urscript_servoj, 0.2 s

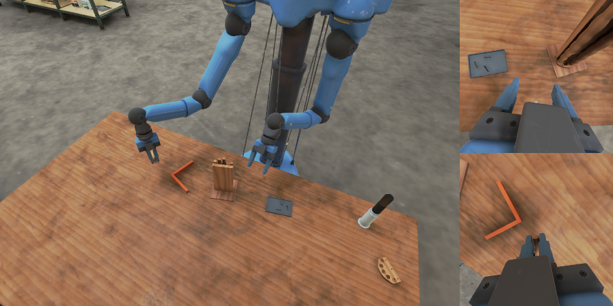R joints 25 32 76 15 -104 -73, 605 -397 874, 17 21 -96, 79 -62 0, 14. L joints -32 -10 124 -12 -83 20, 440 50 864, 57 -8 -81, -17 -99 -2, 68. Torso joints 649. Base. Camera 1078 222 1724, -59 -29 -76, -43 90 -1
servoj([0.4360, 0.5644, 1.3248, 0.2618, -1.8218, -1.2679]) # right
rq_move(216) # right
servoj([-0.5548, -0.1681, 2.1642, -0.2101, -1.4422, 0.3445]) # left
rq_move(71) # left
set_torso([0.649])
set_base([0.000, 0.000, 0.0000])

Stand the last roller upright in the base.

servoj([0.4372, 0.5667, 1.3186, 0.2618, -1.8192, -1.2696]) # right
rq_move(254) # right
servoj([-0.5564, -0.1659, 2.1617, -0.2112, -1.4428, 0.3446]) # left
set_base([0.000, 0.055, 0.0000])
